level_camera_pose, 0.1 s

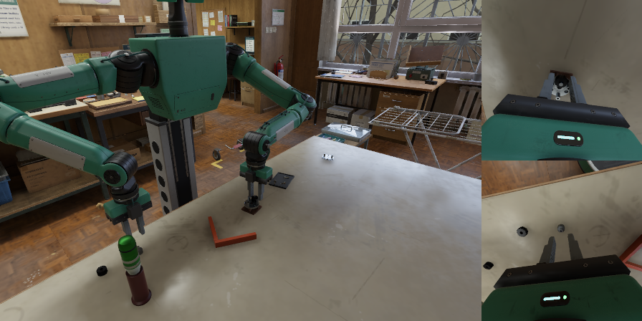R -314 524 595, 0 100 -1, 69 0 73, 26. L 45 556 827, 0 100 0, 81 0 -59, 31. Base. Camera 602, -1 45 89, 100 2 0
R422631399500600499569500573026 L511639457500600500581500441031 B500500500

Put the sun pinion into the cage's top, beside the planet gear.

R422631399500600499569501573026 L511635457
